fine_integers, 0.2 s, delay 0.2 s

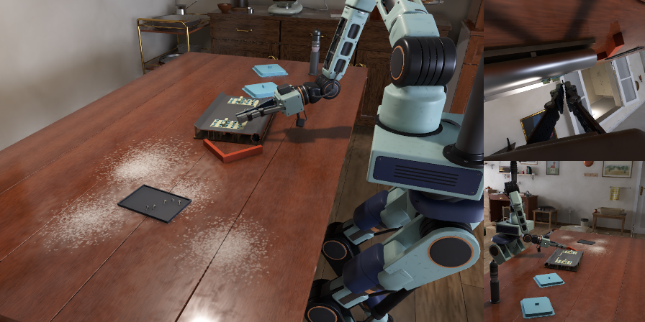R 490 -139 70, 82 50 -28, -52 86 2, 6. Base. Camera 107 933 554, 30 -82 -49, -94 -34 0
48959,-13889,7000,-4895,18099,3930,597,0,0,0

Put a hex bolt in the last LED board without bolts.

49125,-14049,6227,-4870,18072,3899,0,7,-2,0
